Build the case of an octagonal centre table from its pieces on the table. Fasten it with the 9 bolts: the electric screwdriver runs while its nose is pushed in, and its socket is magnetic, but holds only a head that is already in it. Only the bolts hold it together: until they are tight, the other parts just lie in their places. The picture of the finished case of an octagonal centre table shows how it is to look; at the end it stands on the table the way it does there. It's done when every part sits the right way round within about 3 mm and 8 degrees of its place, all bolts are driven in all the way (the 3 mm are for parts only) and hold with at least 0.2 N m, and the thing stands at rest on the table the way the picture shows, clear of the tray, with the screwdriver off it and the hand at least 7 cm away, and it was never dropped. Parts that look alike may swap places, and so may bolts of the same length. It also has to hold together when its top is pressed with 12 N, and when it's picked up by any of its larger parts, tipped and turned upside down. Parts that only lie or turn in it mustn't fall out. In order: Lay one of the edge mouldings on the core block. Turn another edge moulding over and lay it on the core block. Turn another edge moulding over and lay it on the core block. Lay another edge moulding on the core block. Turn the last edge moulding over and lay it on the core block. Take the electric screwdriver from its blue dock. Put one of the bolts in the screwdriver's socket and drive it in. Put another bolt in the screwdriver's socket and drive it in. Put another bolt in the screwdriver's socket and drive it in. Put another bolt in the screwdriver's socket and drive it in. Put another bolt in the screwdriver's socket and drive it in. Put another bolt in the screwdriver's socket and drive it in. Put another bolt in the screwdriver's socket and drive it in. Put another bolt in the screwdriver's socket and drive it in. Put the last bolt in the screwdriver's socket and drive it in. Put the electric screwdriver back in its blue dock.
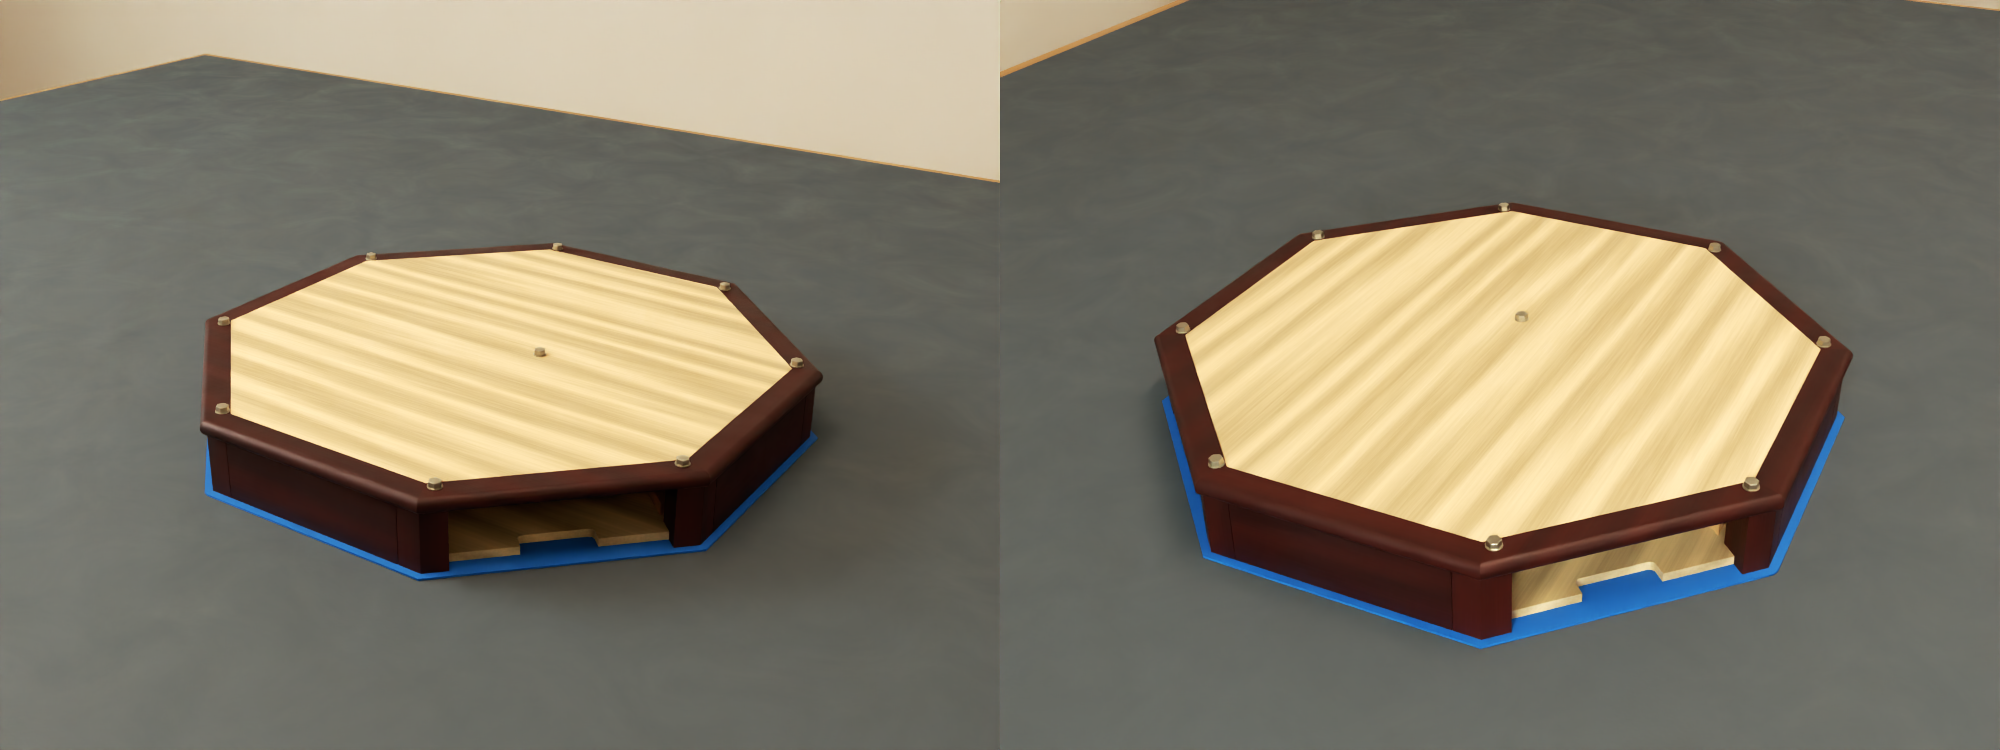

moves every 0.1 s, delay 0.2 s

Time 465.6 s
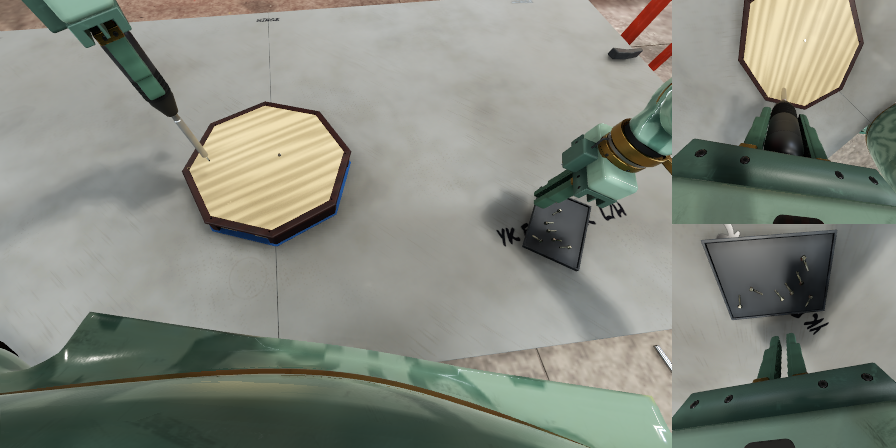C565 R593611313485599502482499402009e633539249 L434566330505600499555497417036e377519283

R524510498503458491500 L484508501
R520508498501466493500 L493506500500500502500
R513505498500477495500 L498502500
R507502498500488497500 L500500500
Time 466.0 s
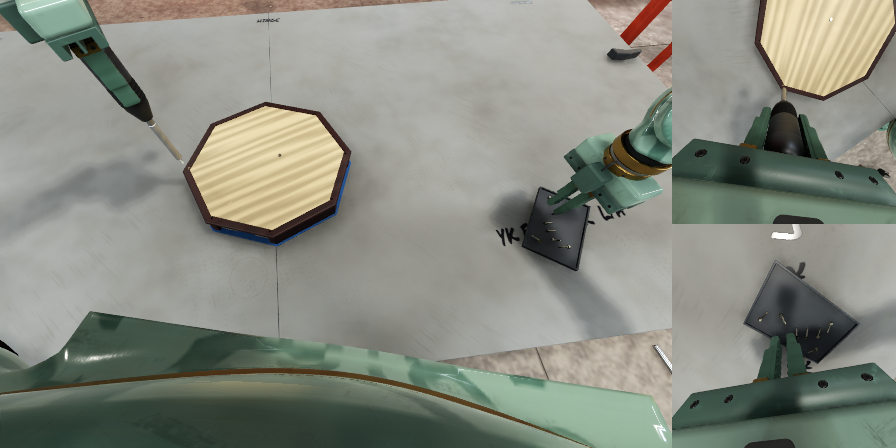C565 R602616313497600500540501408009e633541248 L426569332500600500555500417036e375521281

R502500499
hold
hold
hold
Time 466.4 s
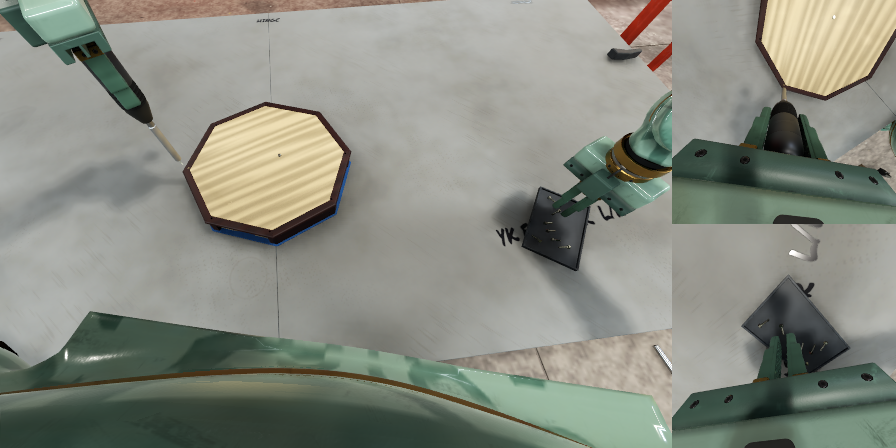C565 R604616312500600500549500413009e633541248 L426570332499600500555500417036e375521281

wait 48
L500499499
L501502500
L502505501
L502506501
L502505501
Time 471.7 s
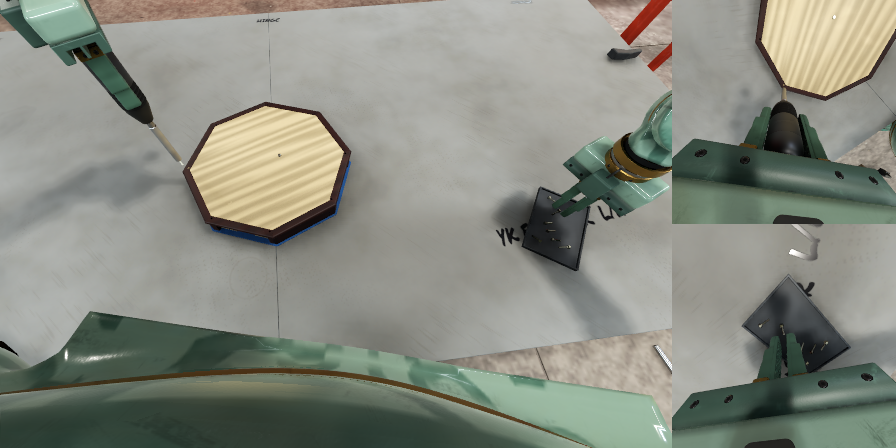C565 R604616312500600500549500413009e633541248 L427571332499600500555500417036e375521282

hold
L500500500
L500499499
hold
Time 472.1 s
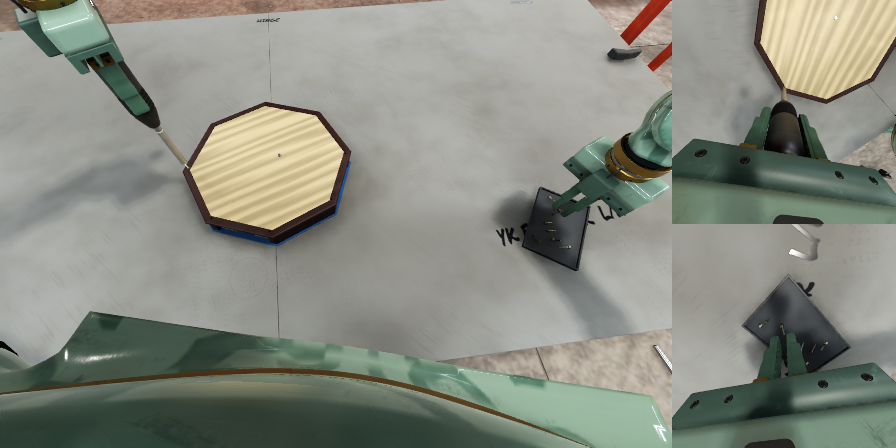C565 R604616312500600500549500413009e633541248 L427573332499600500555500417036e375522282

L500499499
hold
L500500499
L500500499
L500500499
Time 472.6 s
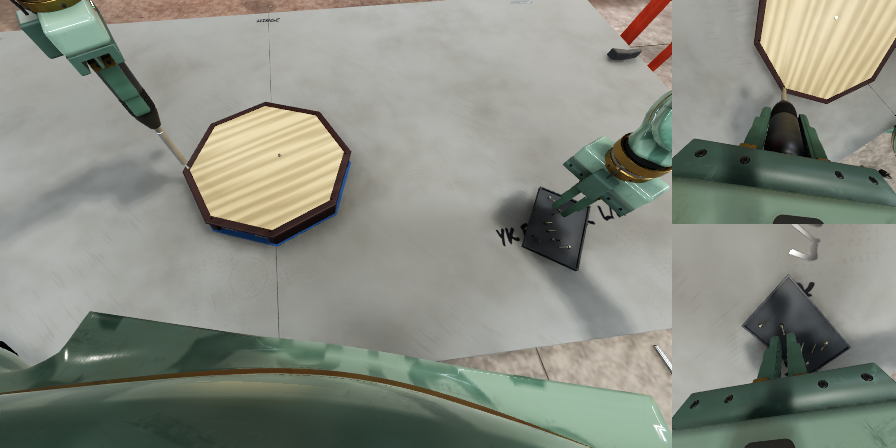C565 R604616312500600500549500413009e633541248 L427574332499600500555500417036e375522282

L500500499
L500500499
hold
hold
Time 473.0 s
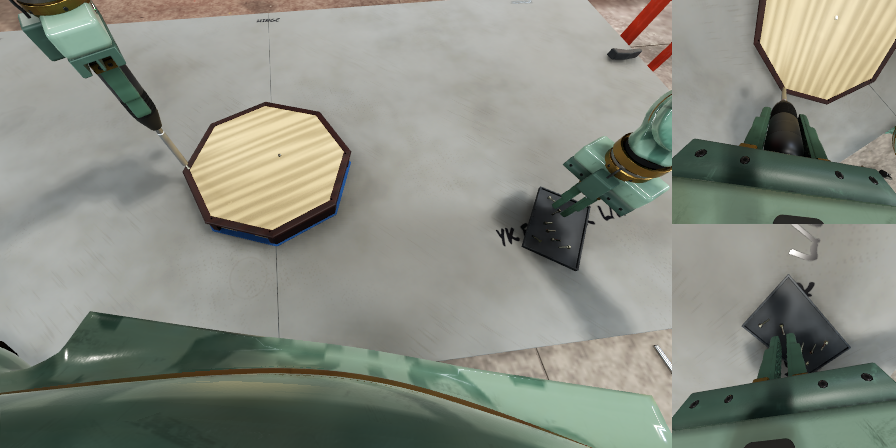C565 R604616312500600500549500413009e633541248 L427574332499600500555501417036e375523282

hold
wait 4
R500504500 L500499500
R500510500 L500500500
R500512500 L500501500
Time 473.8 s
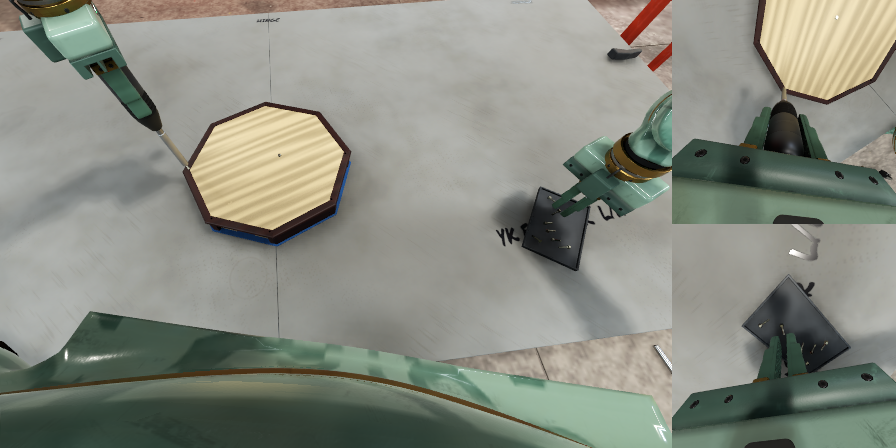C565 R604617312500600500549500413009e633541249 L427575332499600500555501417036e375523282

R500510499 L500502499
R500507499 L500502499
R500505499 L500502499
R500503499 L500501499
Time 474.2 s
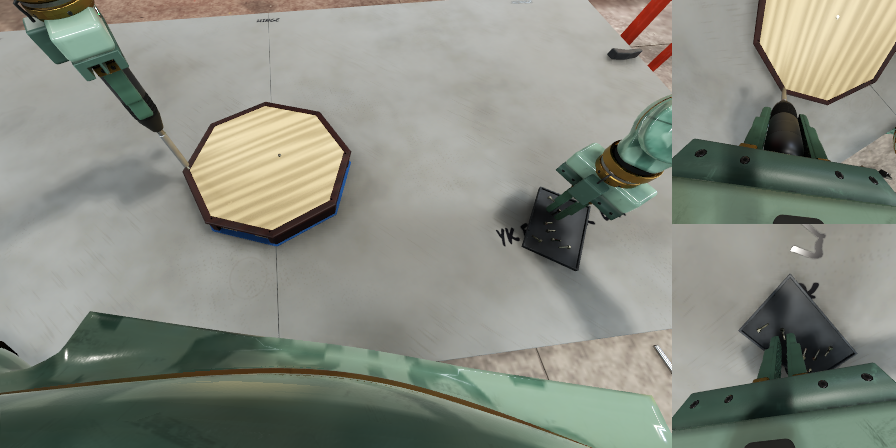C565 R604621312500600500549500413009e632543249 L427576332499600500555500417036e375523282

L500501499
L500502499
R500501500
L499502500
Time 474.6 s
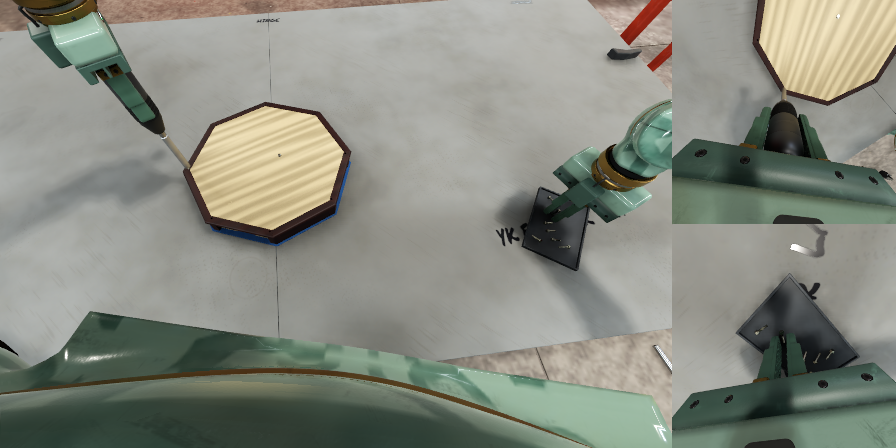C565 R604622312500600500549500413009e632543250 L427576332499600500555501417036e375523282

hold
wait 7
L500502500
R500501500500500500491
hold
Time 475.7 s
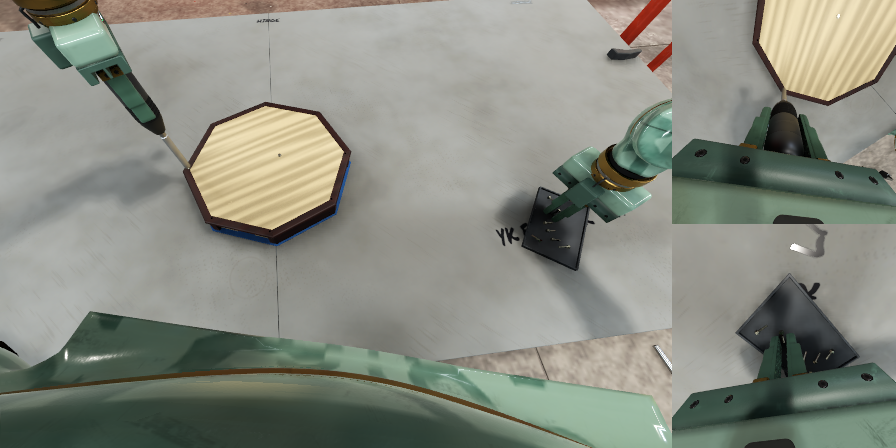C565 R604622313500600500549500413009e632543250 L427577333499600500555500417036e375523282

L500502500
hold
hold
hold
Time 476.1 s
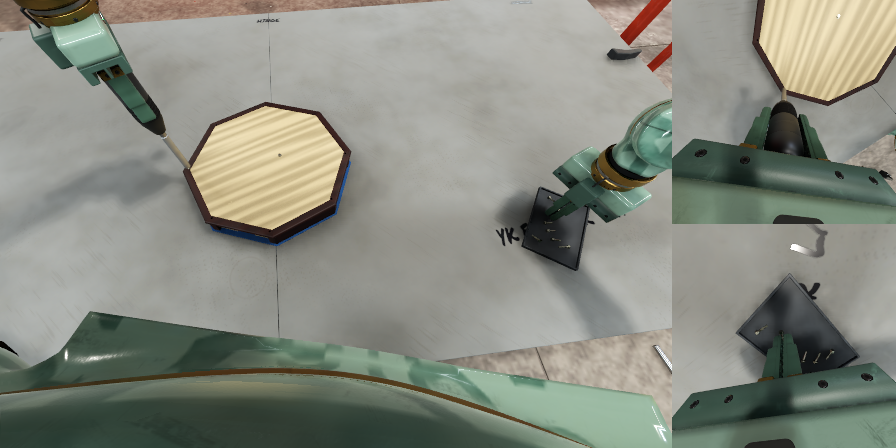C565 R604622313500600500549500413002e632543250 L427577333499600500555500417036e375523283

R500500500 L500503499
R500498500
R500493500
R499485500501501500500
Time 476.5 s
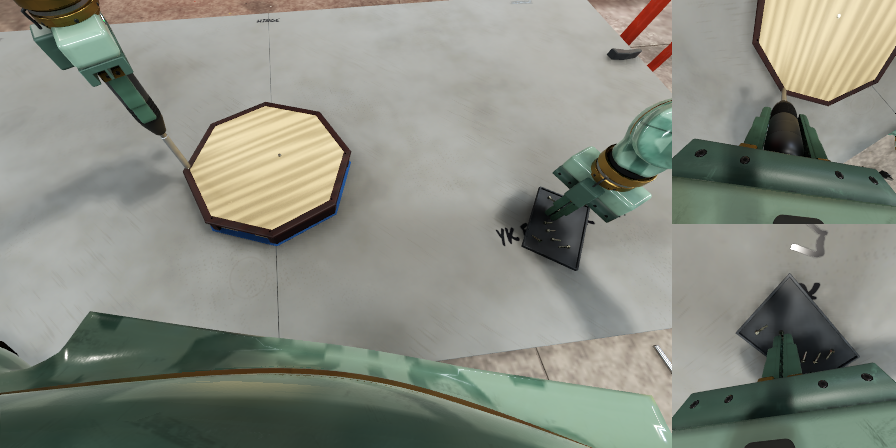C565 R604622312500600500549500413002e632543250 L427577332499600500555501417036e375523282

R496480500500506501500 L499503500
R491482500500518504500
R486486501499529507500
R481490500498538508500
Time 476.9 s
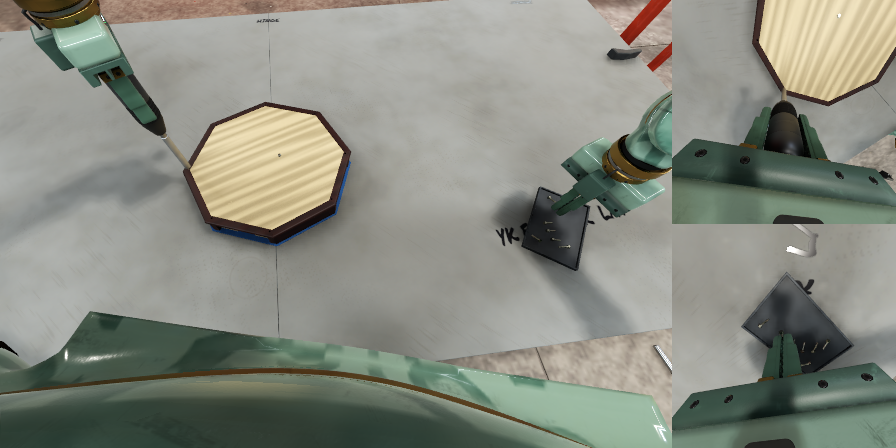C565 R602615313497600501538502408002e633541248 L427577333499600500555500417036e375524282

R479492501497543509500e500494501 L500503500
R478493500496544510500
R478492500494544511500
R478492500492544511500
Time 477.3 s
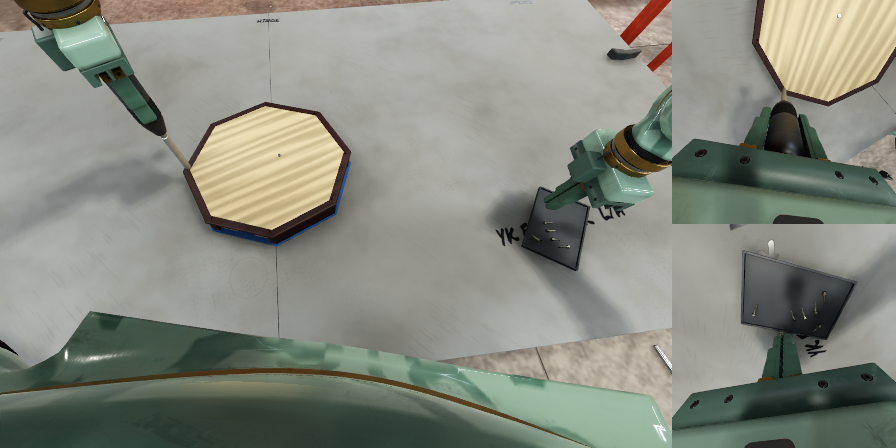C565 R594612313485599502479499402002e633539248 L427578333499600500555500417036e375524283

R479492501491544511500 L500503499
R479492501490544512500
R479492501488542512500
R480492500487540511500e500495501 L499503500
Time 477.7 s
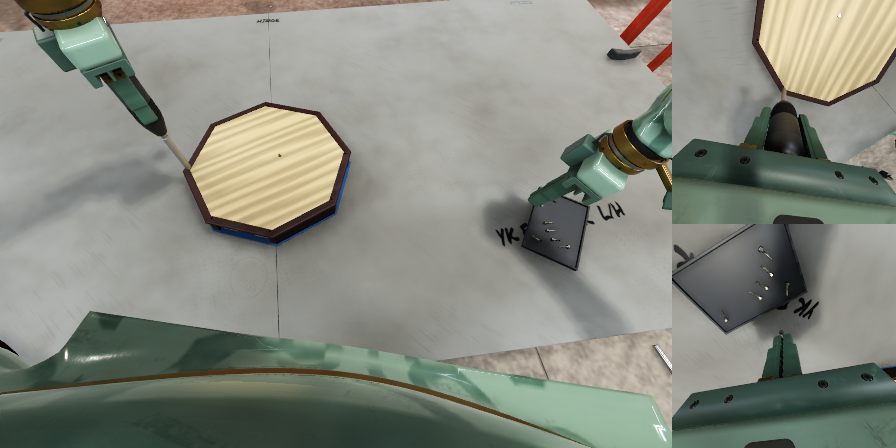C565 R585609313471596504425480437002e633539248 L427578333499600500555501417036e375524283

R481492500486539511500 L499504500
R480492500484539512500
R479492500482540512500 L500503499
R479491501481540512500
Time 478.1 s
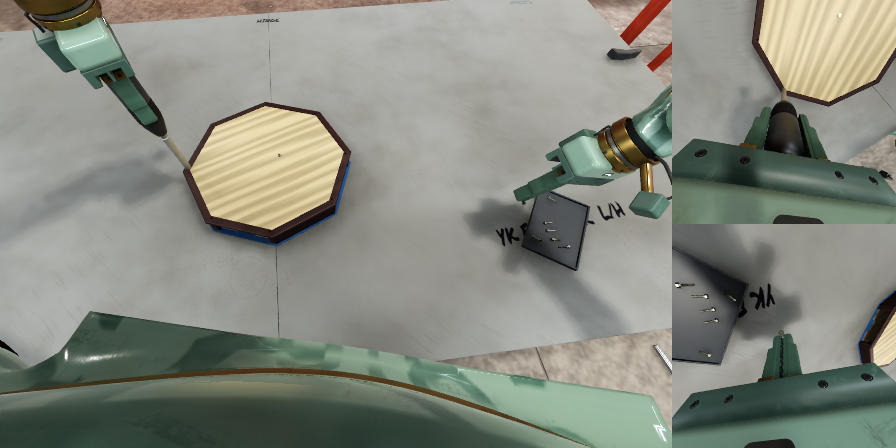C565 R577606313459591505409460487002e633537248 L427578333499600500555500417036e375524283

R479491501480539512500
R479491500478538513500 L500504500
R479492500476537513500e499496503
R479492501475536513500
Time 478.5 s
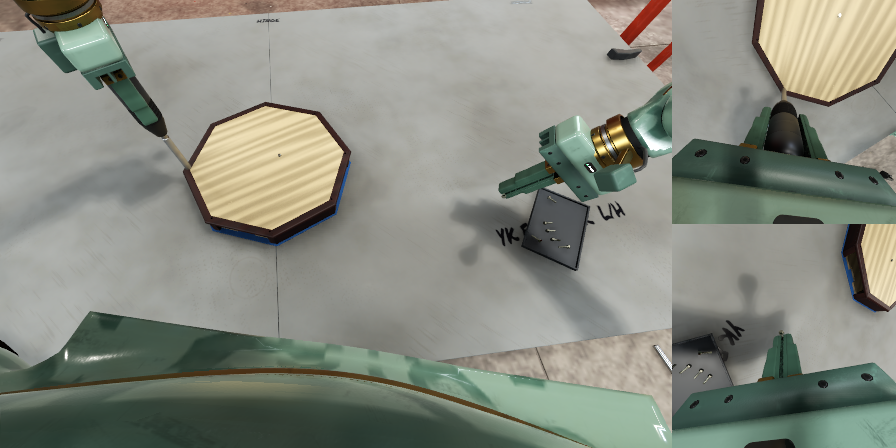C565 R567601313446584507433452557002e633537249 L427578333499600500555501417036e375524283

R479491501474535513500
R479491500473535514500
R480491501474532513500
R484493501477526511500 L499504499
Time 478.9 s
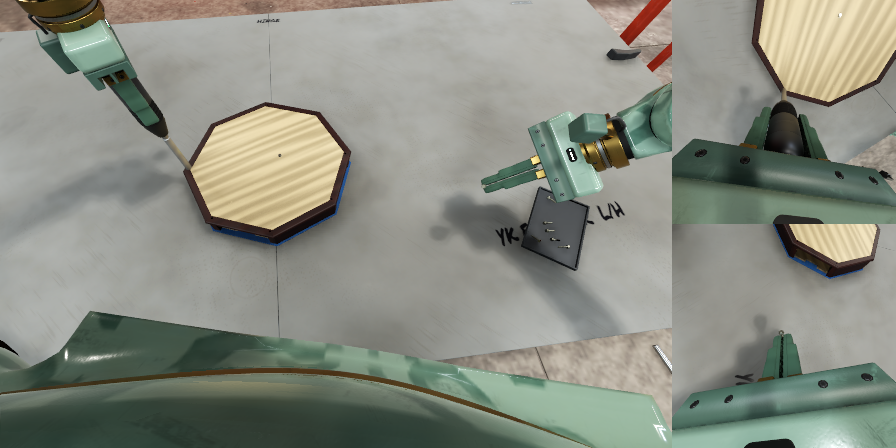C565 R558598313434575508483475595002e632536251 L427578333499600500555501417036e375524283

R488495501483519508500
R494497500491510504500
R498498500
L500503500
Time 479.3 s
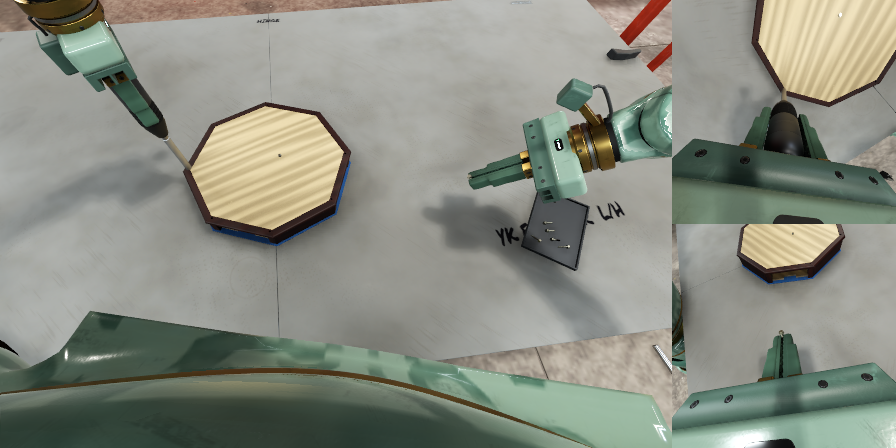C565 R553596314428569509513500599002e632535252 L427579333499600500555501417036e375524283

hold
hold
hold
hold
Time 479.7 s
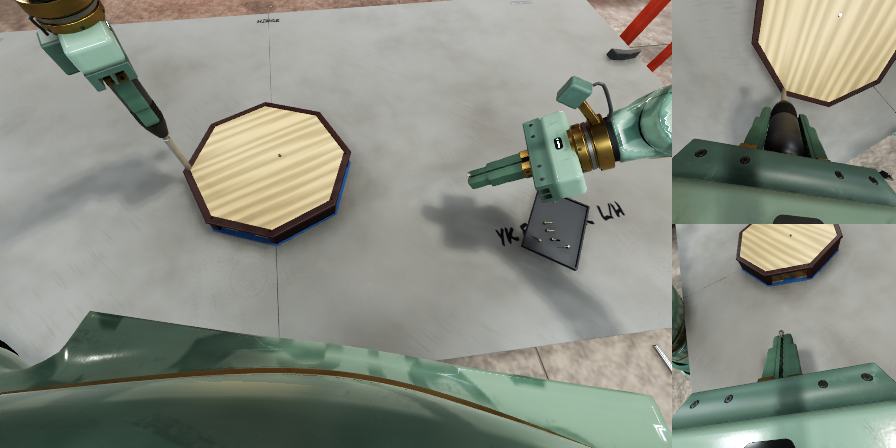C565 R553596314428569509513500599002e632535252 L427579333499600500555501417036e375524283

hold
hold
hold
hold
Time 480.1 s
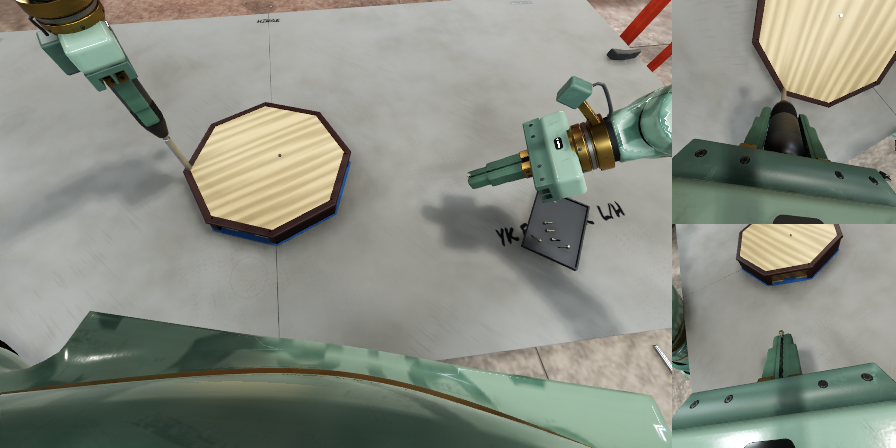C565 R553596314428569509513500599002e632535252 L427579333499600500556500417036e375524283

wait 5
L500502499
L500500499
L500498500
L500497500
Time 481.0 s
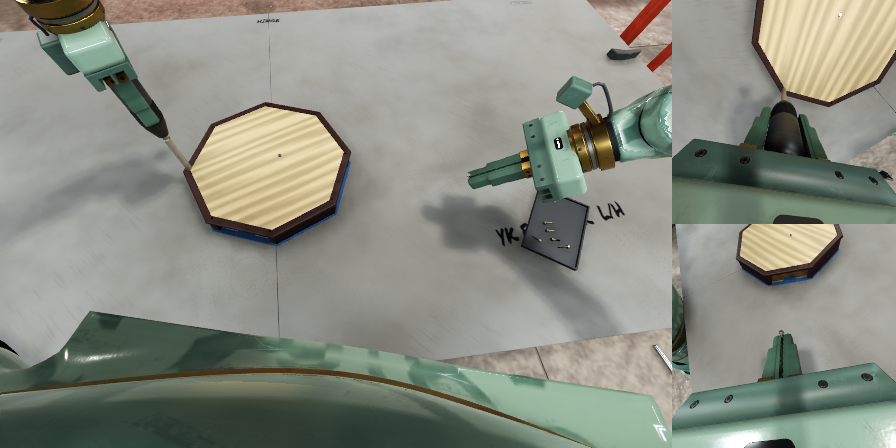C565 R553596314428569509513500599002e632535252 L427579333499600500555501417036e375524283

L500493499
L501487499
L507483498500500499500
L515483497500499497500
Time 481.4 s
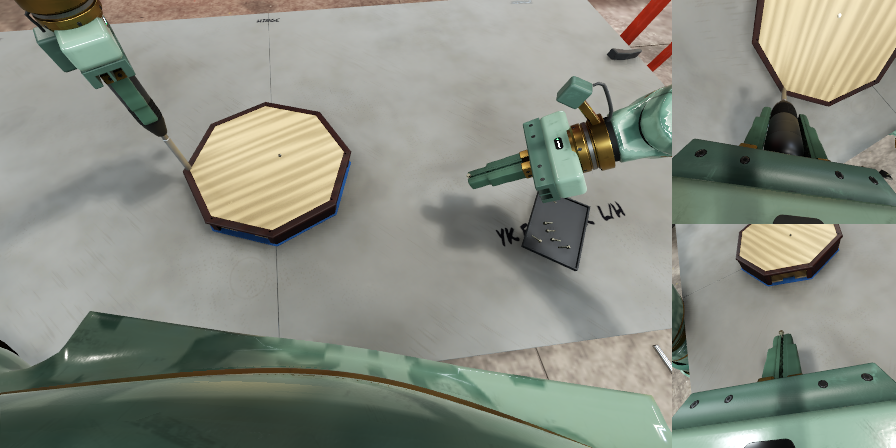C565 R553596314428569509513500599002e632535251 L428577332499600500555500417036e375523282

L526486496499498495500
L535489494499498493500
L540491493499498492500
R500500499500500501500 L541491492499497491500e511497513
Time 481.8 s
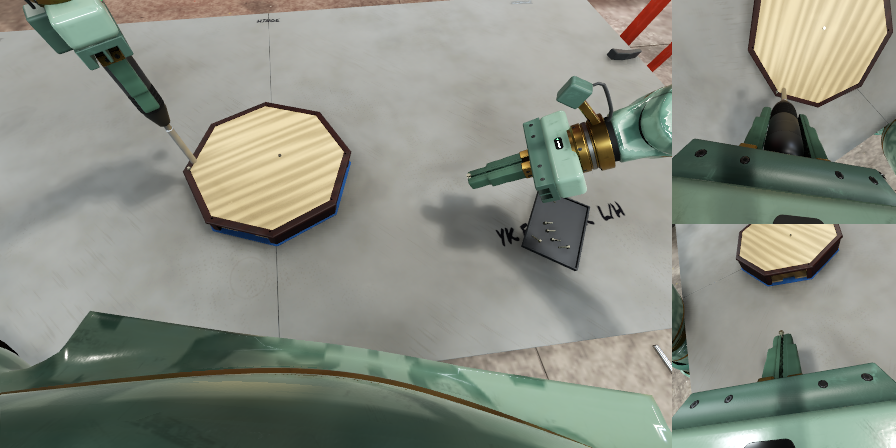C565 R553596314428569509513500599002e632535251 L436571331504600499557497418036e378521286

Re500497501 L540492492498497491500
L539492493498498492500
L539492493499498492500
L541494492499498492500
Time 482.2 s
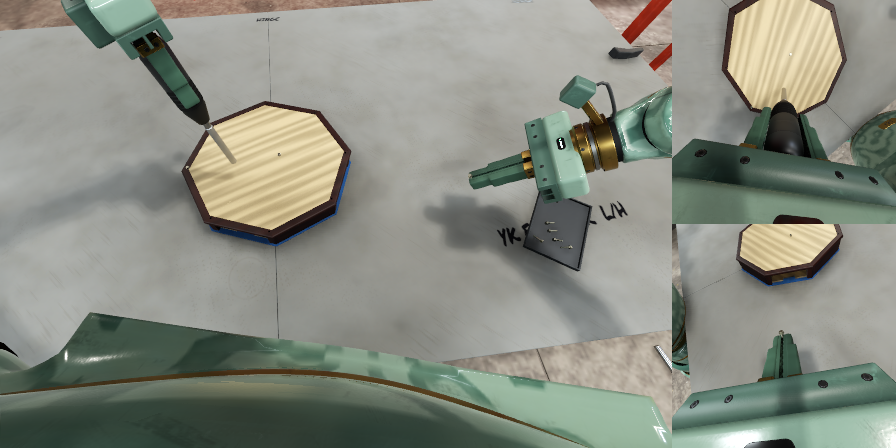C565 R553595313427568509513500599002e632534251 L453567328516599497559488420036e384519291

L541493493498498492500
L539494493498497492500
L539494493498497491500
L541495493499498491500
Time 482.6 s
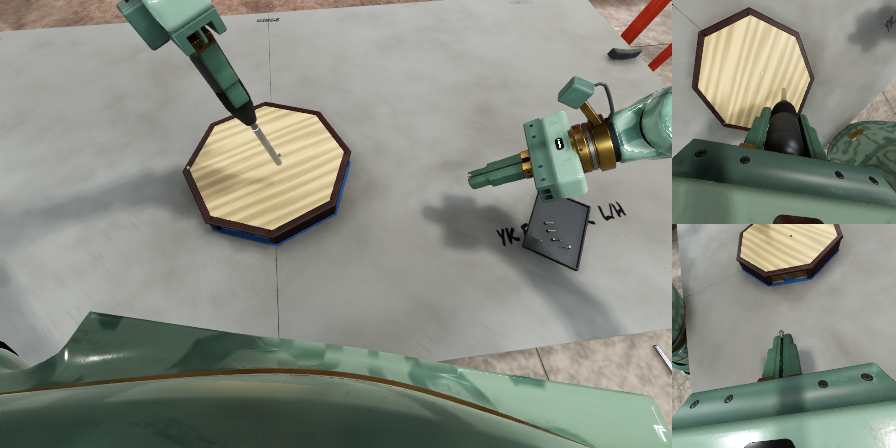C565 R553595313427568509513500599002e632534251 L470565326527596496560480422036e390521298

L543495492498498491500
L543495492498497491500
R497500500 L542495493498497492500
R492502501 L540495493498498492500
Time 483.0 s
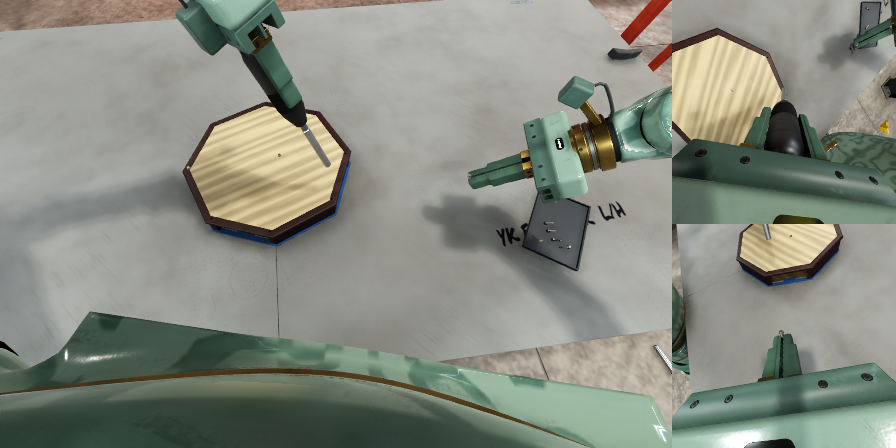C565 R553595313427568509513500599002e632534251 L486563323538593495559472424036e397523303

R485505504 L541495493498498492500
R478507506 L542495494498498492500
R479503505 L538496494498498492500
R485497503 L531497494498498493500
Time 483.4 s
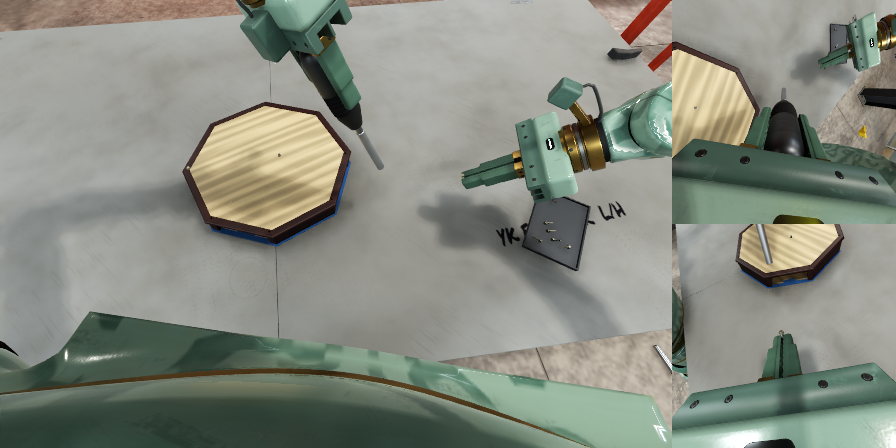C565 R548597315427568509513501599002e630535257 L506561320549587493558462428036e410526311

R491494501 L520497496499498495500
R495494500 L510497498
L504498499
R499498499
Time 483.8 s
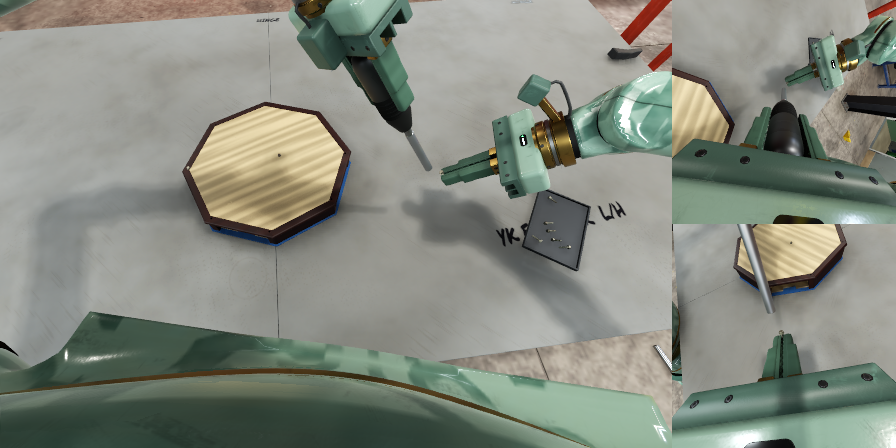C565 R542596316427568509513500599002e628534260 L517561318556583493557456431036e416529313

hold
L499499500500500499500
hold
hold
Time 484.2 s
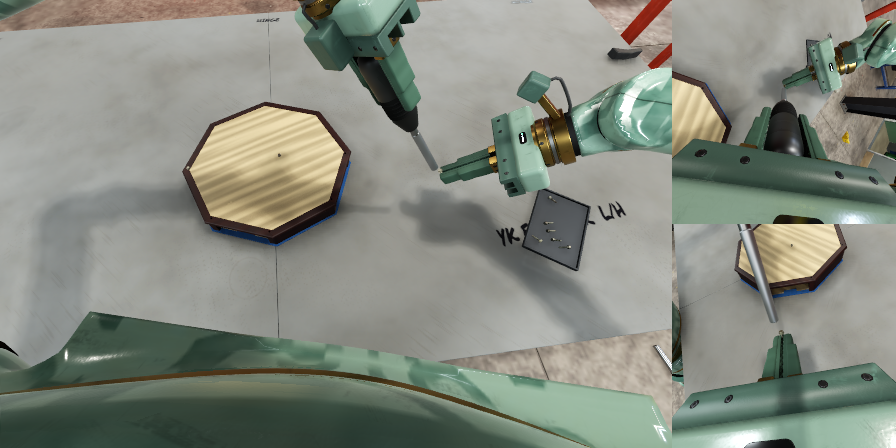C565 R542596316427568509513500599002e628534260 L518561318556582493556455431036e416529313

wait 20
R499499499
R496497499
R494495498
R494495498
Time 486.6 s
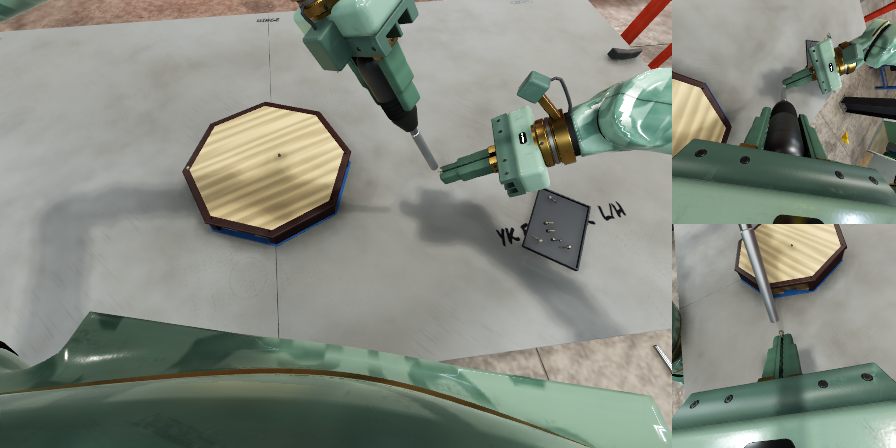C565 R542596316427568509513500599002e628533260 L518561319557582493556455431036e416529313

R495496498
R497497498
R498498499
R499498500
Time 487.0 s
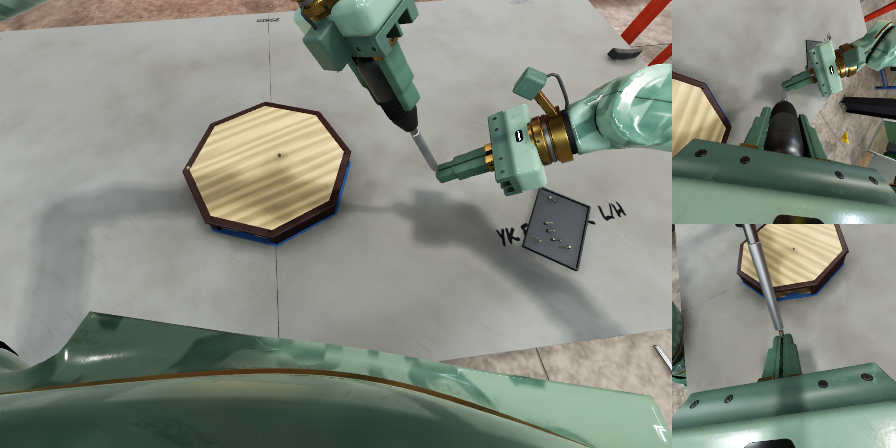C565 R539594315427568509513500599002e627533261 L518561319557582493556455431036e416529313

R499497500
hold
R499497499
hold
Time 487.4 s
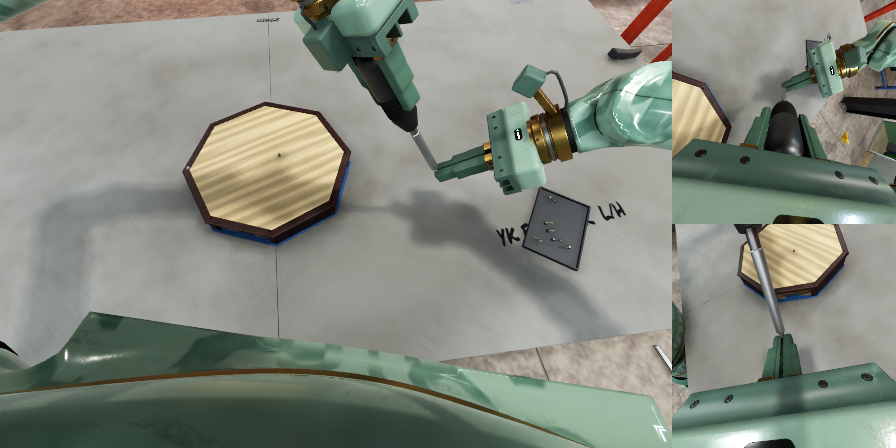C565 R539593315427568509513500599002e627532261 L518561319557582493556455431036e416529313

R500497499500500500500 L500499499
R501498499
hold
hold
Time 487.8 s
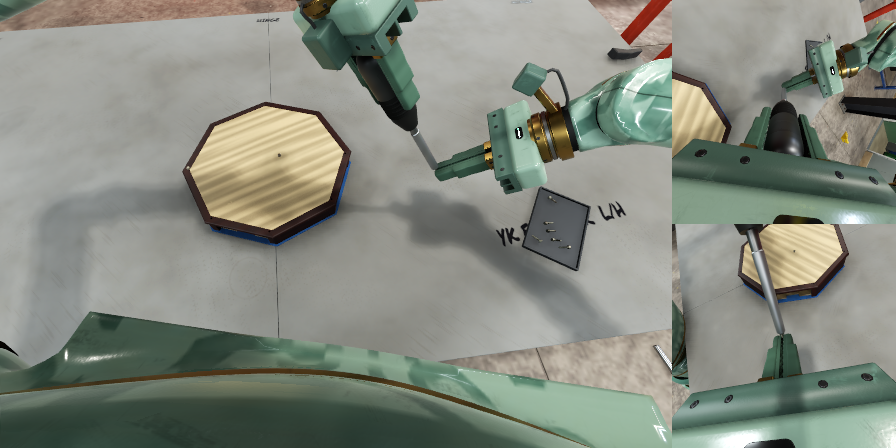C565 R539593315428569509513500599002e627532261 L518560318557582493556455431036e416529313

R498499500
hold
hold
hold
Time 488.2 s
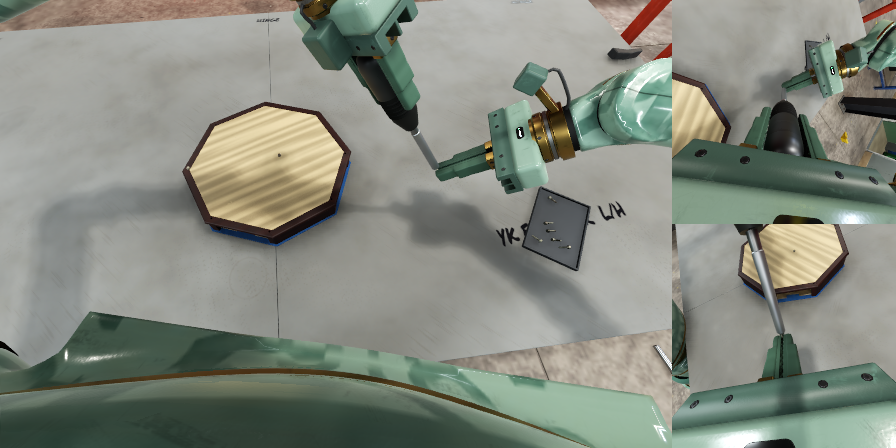C565 R539593315428568509513500599002e627532261 L518560319557582493556455431036e416529313

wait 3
L500499499501502500500
L500499499503504500500
L501500499507510499500
L501500499513518498500
L500499499516524498500
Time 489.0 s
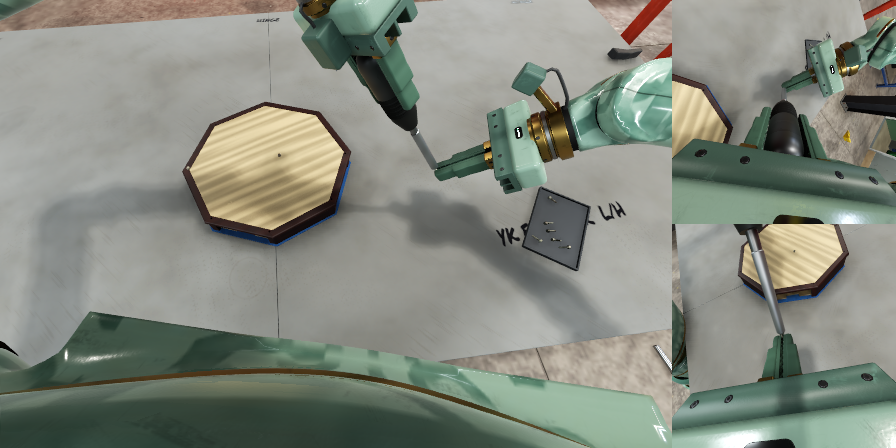C565 R539593315428568509513500599002e627532261 L518560319557582493554456428036e416529313

L500498499518526497500
L500499499519527497500
L500499499519527497500
L500499499519527497500
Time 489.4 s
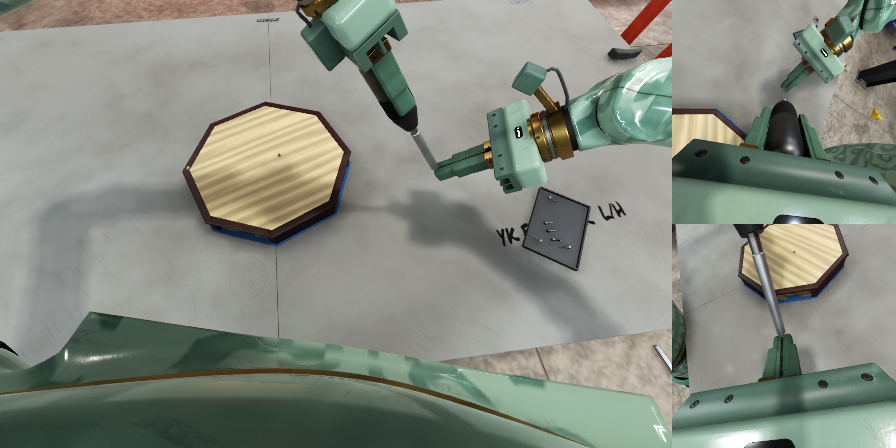C565 R539593315428568509513500599001e627532261 L518561318557582493522477405036e416528313

L500499499520528497500
L499498499520528497500
L499498499519527498500
L500498499512518499500
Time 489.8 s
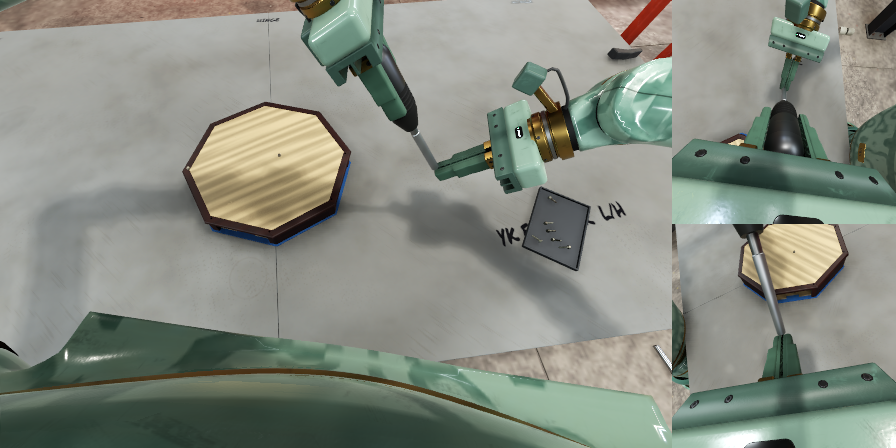C565 R539593315428568509513500599002e627532261 L518561318557582493481506402036e415527313

L500499499502503500500
L500499499495493501500
L499499500492488501500
L499499500493490501500
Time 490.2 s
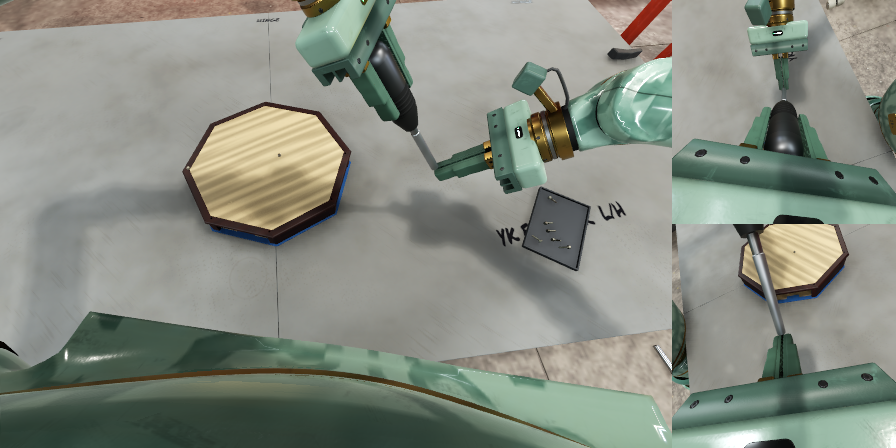C565 R539593315427568509513500599002e627532261 L518560318557582494464518408036e415527313

hold
L500498499499498500500
hold
hold
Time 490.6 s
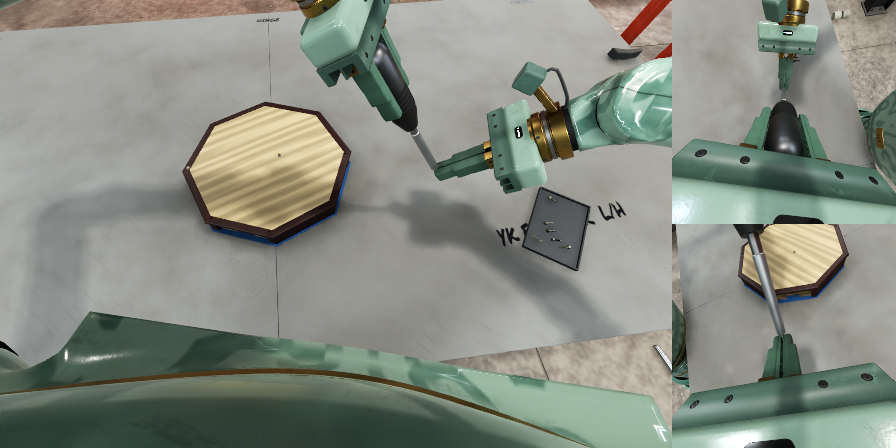C565 R539593315427568509513500599001e627532261 L518561318557582493474510404036e415527313

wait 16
R499499499
R499500499500500500514
R499500499500500500510
hold
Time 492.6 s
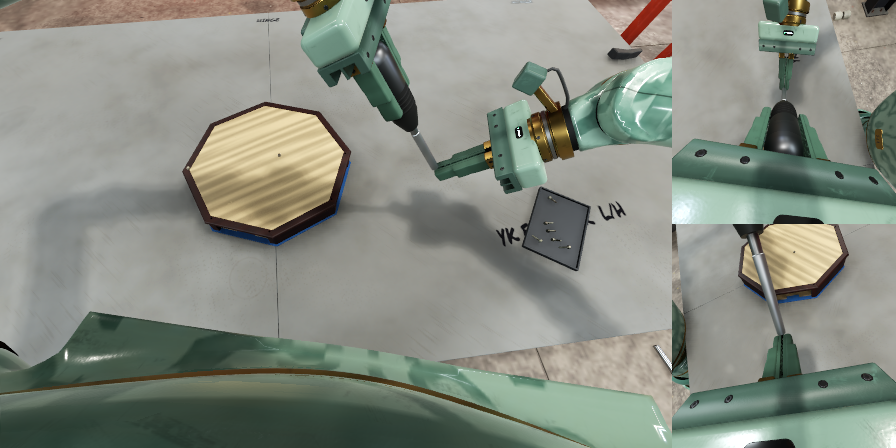C565 R539593315427568509513500599001e627532261 L518560318557582493475510404036e416527313

hold
R501498500
R502497499
R506495499 L499499499
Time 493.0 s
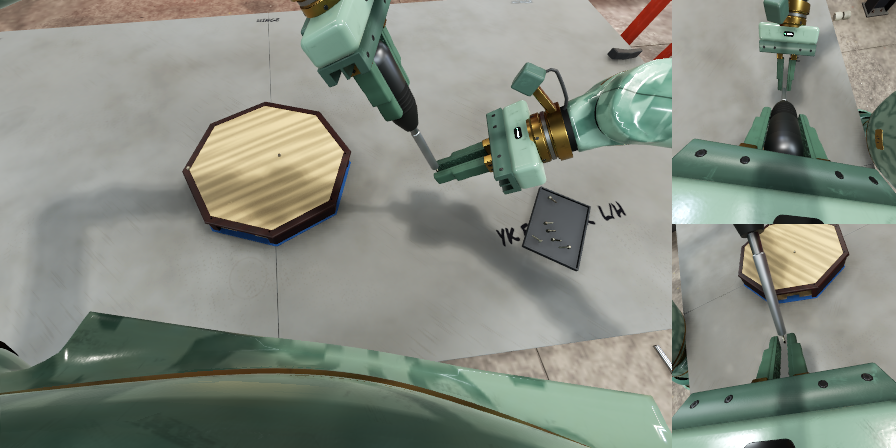C565 R538593315427568509513501599011e627532261 L518560318557582493475510404036e416527313

R513492498500500499500 L499499500
R523494496500499495503 L494499503500500501500
R533503494501498489500 L485498507501500503500
R542513493501497484495 L474498512501500505500
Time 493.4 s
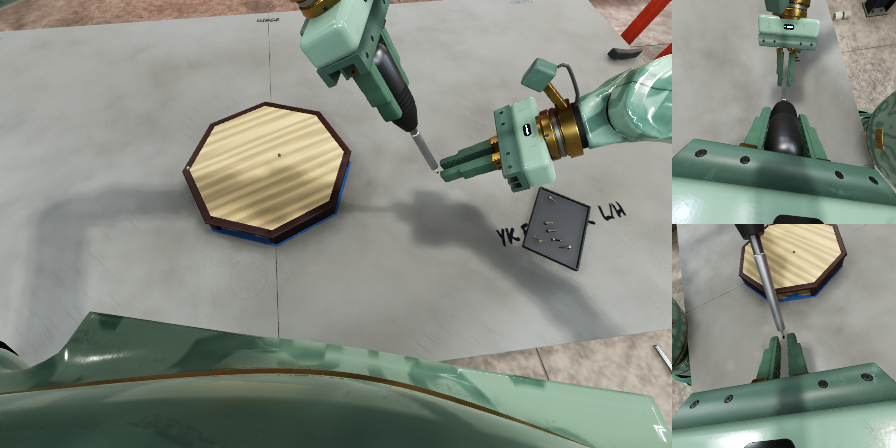C565 R543591315428569509513500599012e629531257 L518561319557582493475510404036e415527312

R549521493500496481500 L466499516501500507500
R552524493500495479500e503493491 L462499519501500508500
R553526492500494478500 L460499520501500508500
R552524493499495478500 L460499519501500508500
